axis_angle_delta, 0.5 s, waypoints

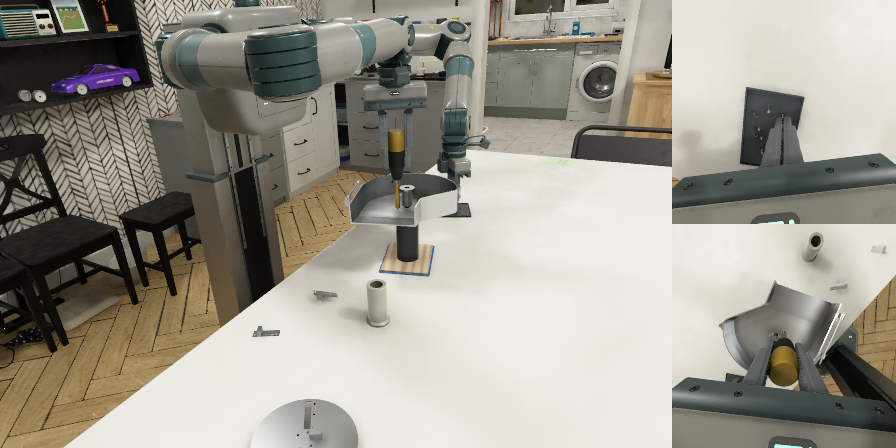R 484 -50 260, 0 1 -100, -89 -46 -1, 36. L 500 279 15, 0 0 -100, 66 -75 0, 1. Base. Camera 925 -927 563, -52 74 -42, 83 55 -8

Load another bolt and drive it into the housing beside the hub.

right position: 0.0 0.0 -0.8; rotation: -0.16 0.93 0.34 0.1; gripper: 0.0
left position: 0.0 -0.1 1.4; rotation: -0.40 -0.01 -0.92 1.4; gripper: 0.0
base: 0.0 0.0 0.0
